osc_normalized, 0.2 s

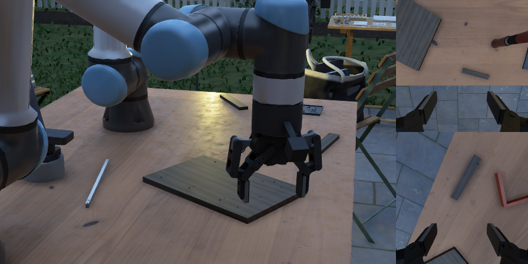R 582 -349 928, -1 0 -100, -89 -47 0, 85. L 569 296 1053, 0 0 -100, 0 100 0, 85. Camera 687 -1263 1324, -23 92 -31, 97 24 0

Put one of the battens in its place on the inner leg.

[0.058, -0.172, -0.171, 0.007, -0.005, -0.300, -1.00, 0.000, 0.001, 0.000, 0.000, 0.000, 0.000, -1.00]
